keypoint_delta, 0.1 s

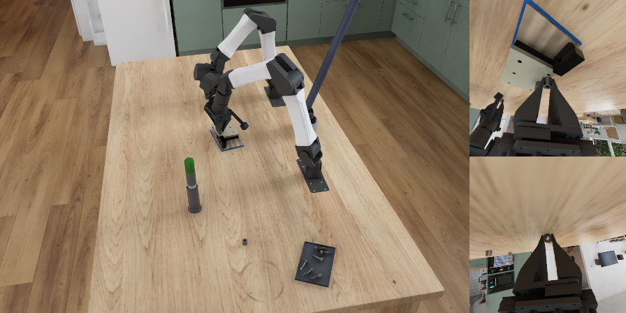R -164 1051 1871, -37 71 59, -85 0 -53, 14. L -93 1006 1515, -26 92 29, -75 0 -66, 15. Camera 1064, -2 60 80, 100 4 0

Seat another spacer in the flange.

R500500500496500497504500502 L500506500502498504495499497
